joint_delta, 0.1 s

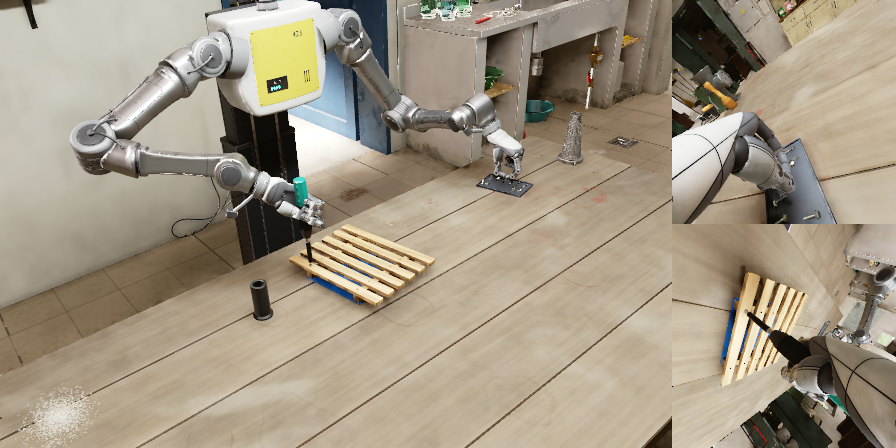R joints 19 72 -45 129 48 -22 -88, 591 -253 185, 94 20 -29, -32 83 -46, 0, tips 25 80 121, 25 85 105, 6 49 81, -12 47 78. L joints 3 31 0 107 15 -75 28, 562 474 41, 0 0 -100, -95 -31 0, 0, tips 19 -46 122, 20 -58 124, 7 -49 68, -11 -46 61. Torso joints 751. Base. Camera 1603 -912 876, -71 50 -50, 61 79 -7

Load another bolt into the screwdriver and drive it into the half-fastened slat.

R515512504514511487514500t504516488i500493498m500500496r500500495 L512505513516540476500501t501492497i501509495m500500500r500500500 B500500500
